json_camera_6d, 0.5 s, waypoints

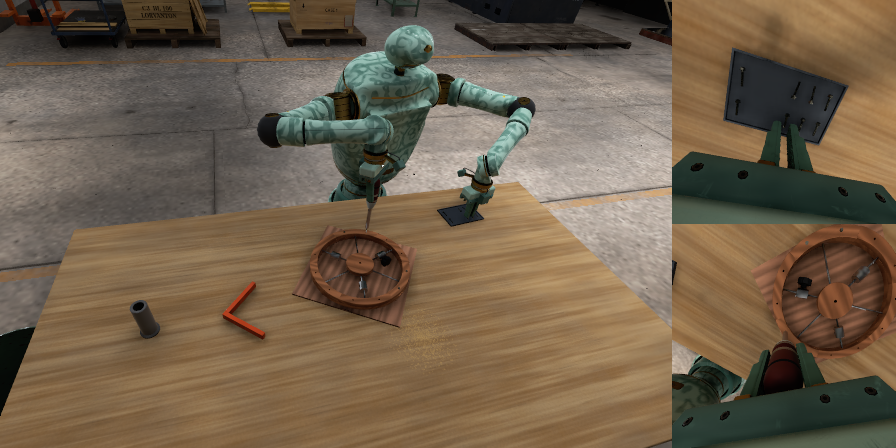R 115 -92 1124, 2 77 63, -50 56 -66, 35. L 497 -39 1357, -6 74 67, 91 -23 34, 10. Base. Camera 1631, 6 -74 -66
{"right": {"position": [0.115, -0.092, 1.124], "rotation": [0.867, 0.300, -0.398, -0.498, 0.557, -0.665], "gripper": 0.035}, "left": {"position": [0.497, -0.039, 1.357], "rotation": [-0.407, -0.627, 0.664, 0.912, -0.229, 0.341], "gripper": 0.010}, "base": [0.000, 0.000, 0.000]}

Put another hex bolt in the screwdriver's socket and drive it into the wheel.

{"right": {"position": [0.115, -0.091, 1.124], "rotation": [0.867, 0.300, -0.398, -0.498, 0.557, -0.664], "gripper": 0.025}, "left": {"position": [0.496, -0.039, 1.357], "rotation": [-0.407, -0.627, 0.665, 0.912, -0.229, 0.341], "gripper": 0.010}, "base": [0.000, 0.000, 0.000]}
